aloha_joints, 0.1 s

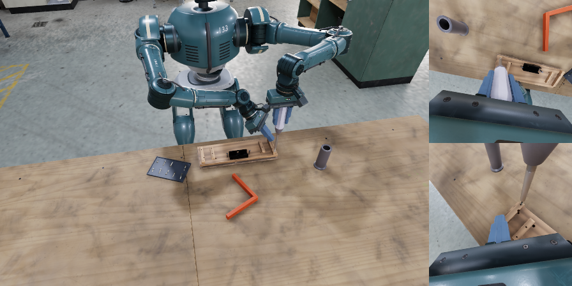R joints 81 -4 -109 97 -143 50 70, 382 207 54, 39 56 -73, 82 -57 0, 0. L joints 97 49 -89 107 -84 94 58, 442 206 196, 1 0 -100, 0 -100 0, 29. Torso joints 335. Base. Camera 1138 -128 819, -70 10 -70, 16 99 -2
[1.696, 0.860, -1.560, 1.872, -1.469, 1.638, 1.013, 0.27, 1.420, -0.066, -1.903, 1.698, -2.492, 0.878, 1.220, 0.00, 0.335, 0.000, 0.000, 0.000]

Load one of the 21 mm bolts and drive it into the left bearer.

[1.690, 0.860, -1.564, 1.870, -1.472, 1.635, 1.008, 0.00, 1.419, -0.068, -1.908, 1.690, -2.482, 0.875, 1.213, 0.00, 0.335, 0.000, 0.000, 0.000]
